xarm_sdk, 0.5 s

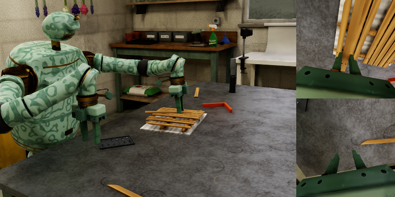R 520 -331 901, 0 0 -100, 98 -17 0, 42. L 655 185 859, 9 0 -100, 0 100 0, 21. Base. Camera 1126 -1182 1314, -40 88 -26, 91 41 -4
right.set_servo_cartesian([519.9, -330.5, 900.9, 180.0, 0.0, 80.1])
right.set_gripper_position(322)
left.set_servo_cartesian([655.3, 185.0, 859.0, -180.0, 4.9, 179.8])
left.set_gripper_position(160)
base.move(0.0, 0.0, 0.0)

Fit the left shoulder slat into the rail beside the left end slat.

left.set_servo_cartesian([655.1, 184.3, 827.7, -179.3, 5.0, 179.9])
left.set_gripper_position(126)
base.move(-0.2, -0.2, 0.0)
